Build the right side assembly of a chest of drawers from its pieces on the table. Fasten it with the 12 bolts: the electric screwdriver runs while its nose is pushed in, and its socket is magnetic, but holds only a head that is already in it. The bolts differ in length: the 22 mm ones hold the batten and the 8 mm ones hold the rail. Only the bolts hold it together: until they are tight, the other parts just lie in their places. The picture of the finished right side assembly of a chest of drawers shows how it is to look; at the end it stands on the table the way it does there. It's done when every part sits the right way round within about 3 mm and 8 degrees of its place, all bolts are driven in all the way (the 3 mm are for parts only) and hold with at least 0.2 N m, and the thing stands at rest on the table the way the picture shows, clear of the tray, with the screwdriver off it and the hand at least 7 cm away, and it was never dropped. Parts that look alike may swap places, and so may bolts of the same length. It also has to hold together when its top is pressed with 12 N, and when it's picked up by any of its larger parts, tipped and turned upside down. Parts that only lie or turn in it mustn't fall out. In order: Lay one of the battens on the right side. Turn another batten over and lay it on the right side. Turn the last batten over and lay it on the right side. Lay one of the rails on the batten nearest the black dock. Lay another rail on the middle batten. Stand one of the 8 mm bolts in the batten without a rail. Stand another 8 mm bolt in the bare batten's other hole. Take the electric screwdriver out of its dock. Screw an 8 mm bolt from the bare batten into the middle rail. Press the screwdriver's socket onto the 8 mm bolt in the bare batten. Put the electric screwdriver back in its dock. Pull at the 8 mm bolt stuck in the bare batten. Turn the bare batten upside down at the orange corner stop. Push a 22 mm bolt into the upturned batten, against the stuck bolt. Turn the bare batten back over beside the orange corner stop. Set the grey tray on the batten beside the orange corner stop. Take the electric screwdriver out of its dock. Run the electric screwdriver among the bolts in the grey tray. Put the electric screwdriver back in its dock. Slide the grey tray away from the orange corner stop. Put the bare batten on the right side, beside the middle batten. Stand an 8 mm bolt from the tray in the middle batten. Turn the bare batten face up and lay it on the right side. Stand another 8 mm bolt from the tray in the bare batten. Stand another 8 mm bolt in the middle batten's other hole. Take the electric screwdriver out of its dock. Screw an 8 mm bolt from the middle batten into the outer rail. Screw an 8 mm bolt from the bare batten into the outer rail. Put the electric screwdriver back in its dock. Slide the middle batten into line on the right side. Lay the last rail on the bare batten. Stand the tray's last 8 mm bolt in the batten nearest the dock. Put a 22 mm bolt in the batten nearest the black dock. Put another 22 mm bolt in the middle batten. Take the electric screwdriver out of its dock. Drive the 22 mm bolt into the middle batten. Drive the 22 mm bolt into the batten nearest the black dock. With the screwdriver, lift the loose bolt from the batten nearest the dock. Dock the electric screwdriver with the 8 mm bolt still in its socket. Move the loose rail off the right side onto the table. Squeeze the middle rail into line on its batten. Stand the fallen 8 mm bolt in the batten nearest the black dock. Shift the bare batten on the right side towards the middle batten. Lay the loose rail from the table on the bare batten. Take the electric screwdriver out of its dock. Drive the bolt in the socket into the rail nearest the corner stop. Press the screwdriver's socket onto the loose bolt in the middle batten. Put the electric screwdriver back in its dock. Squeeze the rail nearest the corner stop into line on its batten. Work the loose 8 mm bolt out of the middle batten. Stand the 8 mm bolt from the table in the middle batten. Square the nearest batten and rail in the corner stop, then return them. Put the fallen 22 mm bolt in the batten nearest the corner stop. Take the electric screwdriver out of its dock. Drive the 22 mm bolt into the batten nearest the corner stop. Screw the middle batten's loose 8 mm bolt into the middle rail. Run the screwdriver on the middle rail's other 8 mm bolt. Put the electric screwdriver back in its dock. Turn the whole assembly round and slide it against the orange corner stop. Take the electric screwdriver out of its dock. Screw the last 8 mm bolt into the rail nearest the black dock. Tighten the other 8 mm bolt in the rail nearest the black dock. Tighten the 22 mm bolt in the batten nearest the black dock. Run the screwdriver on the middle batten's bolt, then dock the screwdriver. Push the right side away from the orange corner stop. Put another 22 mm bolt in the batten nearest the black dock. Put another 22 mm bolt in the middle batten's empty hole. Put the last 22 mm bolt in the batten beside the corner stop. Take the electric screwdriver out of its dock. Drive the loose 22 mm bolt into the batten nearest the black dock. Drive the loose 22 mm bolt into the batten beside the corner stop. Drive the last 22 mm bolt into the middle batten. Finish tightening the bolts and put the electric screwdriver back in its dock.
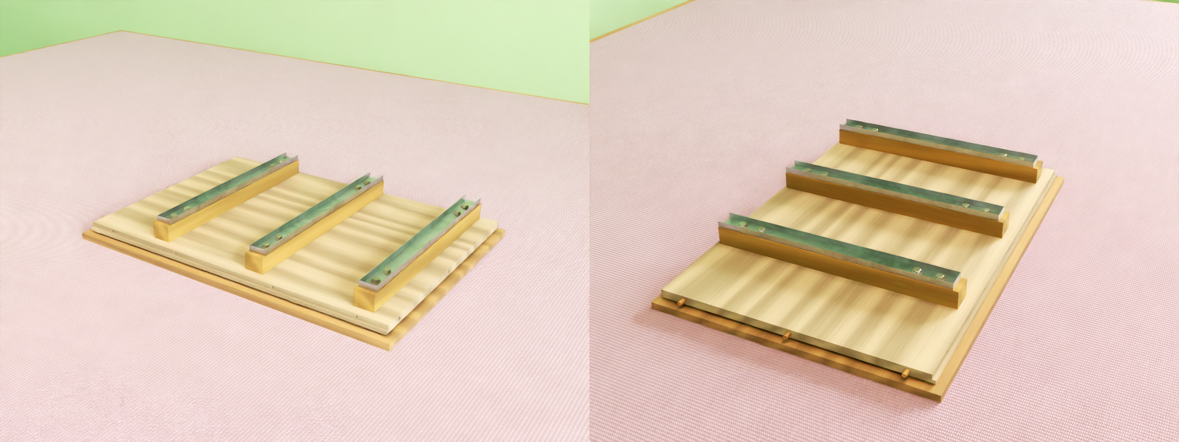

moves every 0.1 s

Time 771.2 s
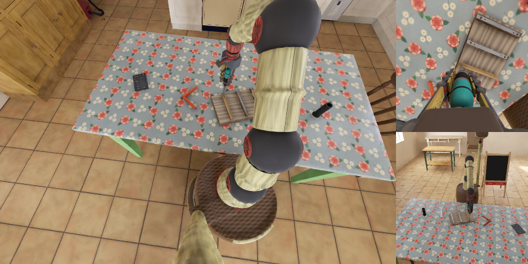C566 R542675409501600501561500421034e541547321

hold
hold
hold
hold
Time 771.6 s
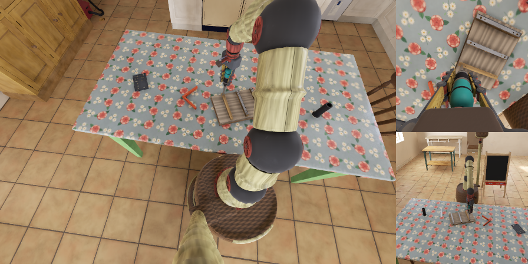C566 R542675409501600501561500421034e541547321

hold
hold
hold
hold
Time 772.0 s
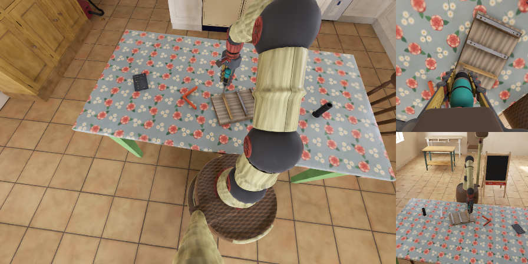C566 R542675409501600501561500421034e541547321

hold
hold
hold
hold
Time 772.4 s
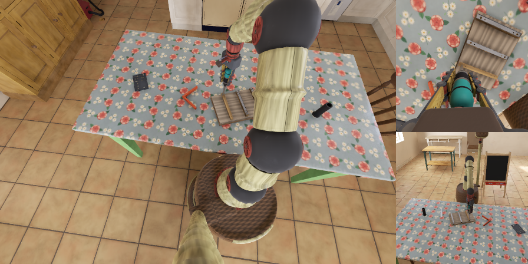C566 R542675409501600501561500421034e541547321

hold
hold
hold
hold
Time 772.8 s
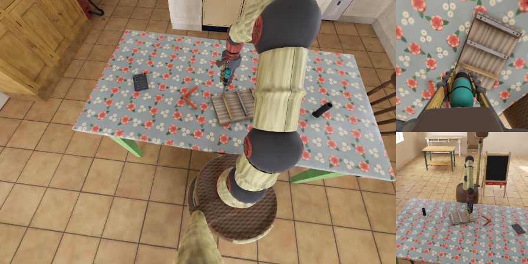C566 R542675409501600501561500421034e541547321

hold
hold
hold
hold
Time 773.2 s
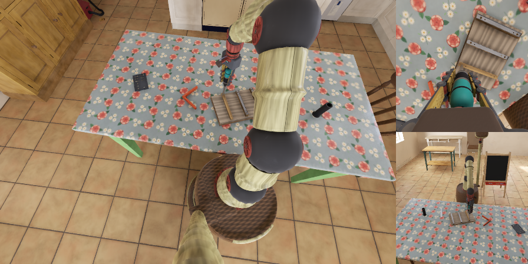C566 R542675409501600501561500421034e541547321

hold
hold
hold
hold
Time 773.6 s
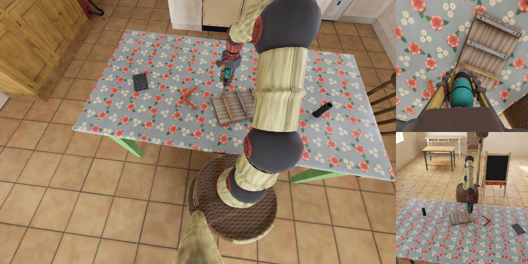C566 R542675409501600501561500421034e541547321

hold
hold
hold
hold
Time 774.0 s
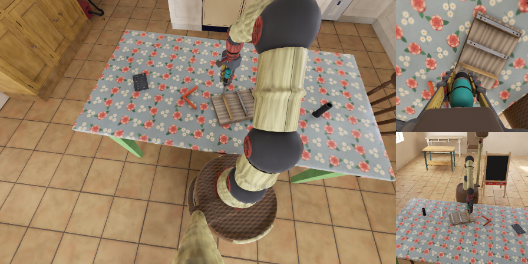C566 R542675409501600501561500421034e541547321

hold
hold
hold
hold
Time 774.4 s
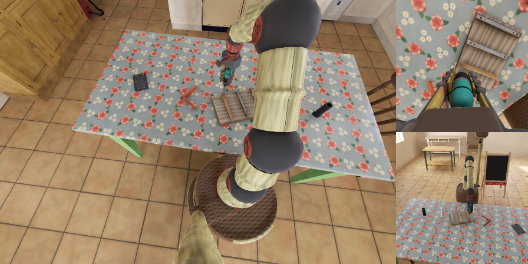C566 R542675409501600501561500421034e541547321

hold
hold
hold
hold
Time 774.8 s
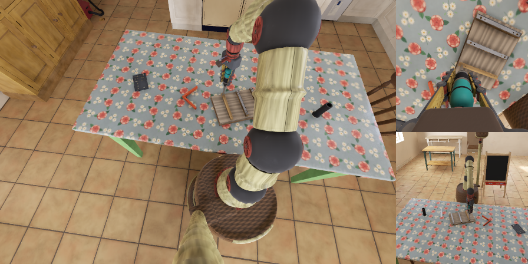C566 R542675409501600501561500421034e541547321

hold
hold
hold
hold
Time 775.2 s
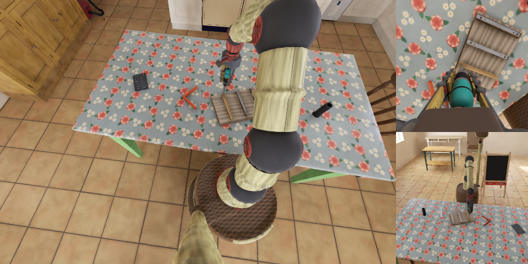C566 R542675409501600501561500421034e541547321

hold
hold
hold
hold
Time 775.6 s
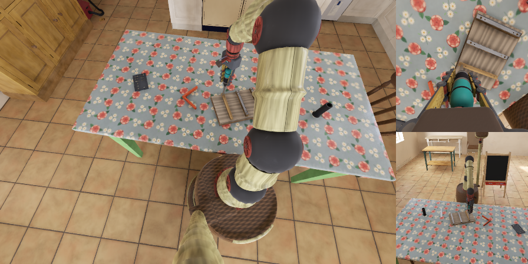C566 R542675409501600501561500421034e541547321

hold
hold
hold
hold
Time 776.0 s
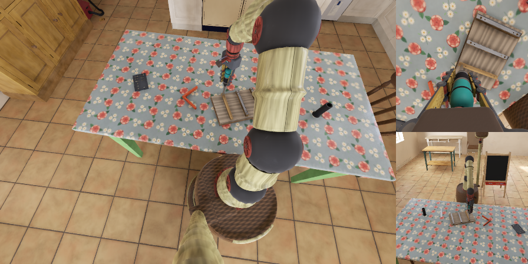C566 R542675409501600501561500421034e541547321

hold
hold
hold
hold
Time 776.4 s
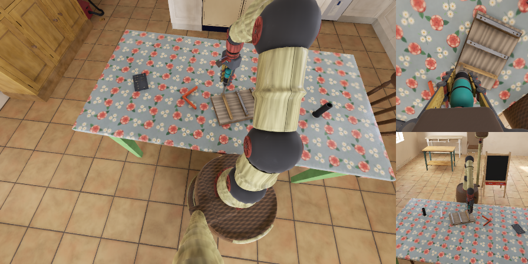C566 R542675409501600501561500421034e541547321

hold
hold
hold
hold
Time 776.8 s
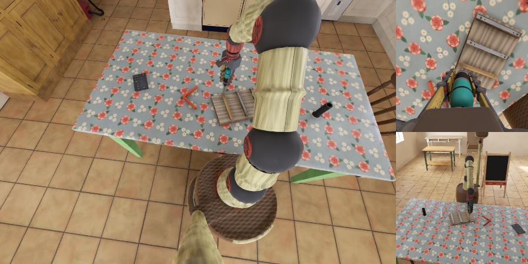C566 R542675409501600501561500421034e541547321

hold
hold
hold
hold
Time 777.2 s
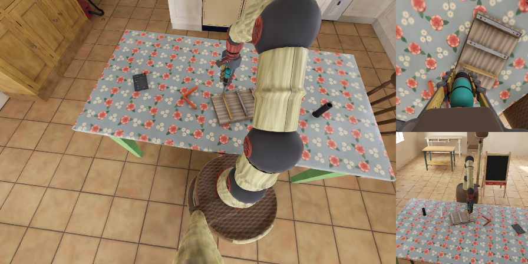C566 R542675409501600501561500421034e541547321

hold
hold
hold
hold
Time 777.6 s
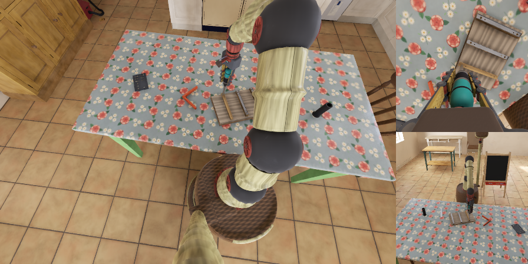C566 R542675409501600501561500421034e541547321

hold
hold
hold
hold
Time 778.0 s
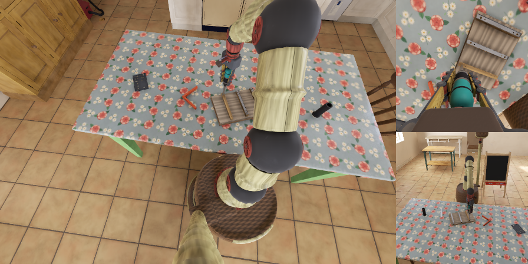C566 R542675409501600501561500421034e541547321

R500498499
hold
R501498499
R501498498
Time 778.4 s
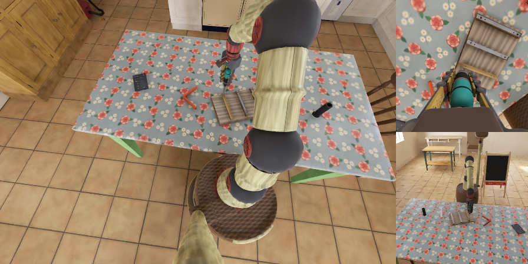C566 R542675409501600501561500421034e541547321

R500499498
R500499498
R500499499
R500499499
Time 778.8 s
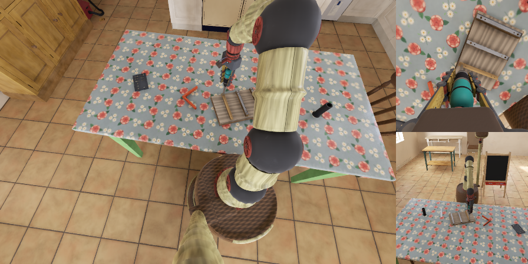C566 R542676409501600501561501421034e541547322

R500499499
hold
R500498498
R500499498
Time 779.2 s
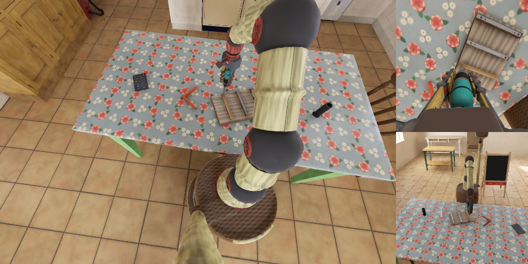C566 R542677409501600501561500421034e541547322

hold
hold
R500497499
hold
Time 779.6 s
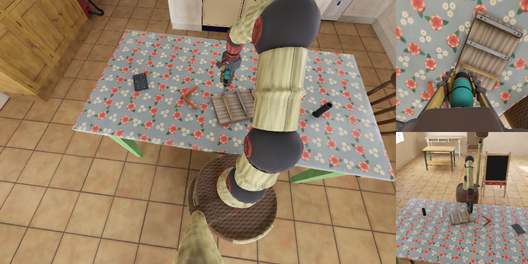C566 R542677409501600501561500421034e541547322

hold
hold
hold
hold
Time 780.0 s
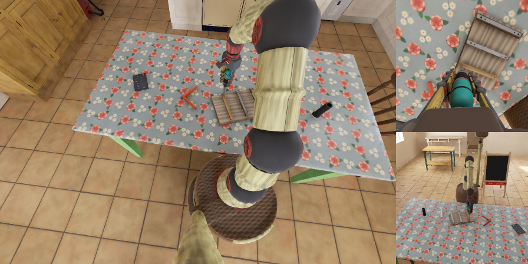C566 R542677409501600501561500421034e541547322

hold
hold
hold
hold
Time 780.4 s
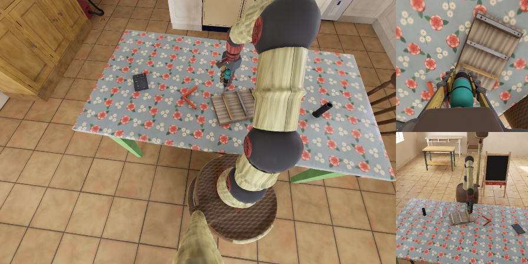C566 R542677409501600501561500421034e541547322

hold
hold
hold
hold
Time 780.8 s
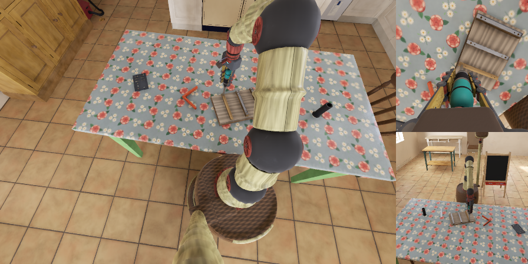C566 R542677409501600501561500421034e541547322

hold
hold
hold
hold
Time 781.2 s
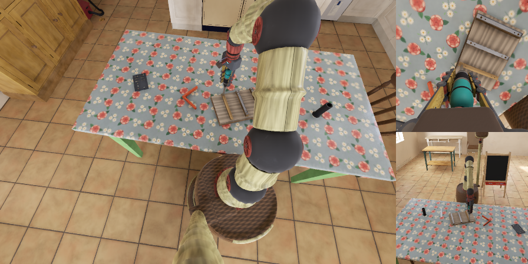C566 R542677409501600501561500421034e541547322

hold
hold
hold
hold
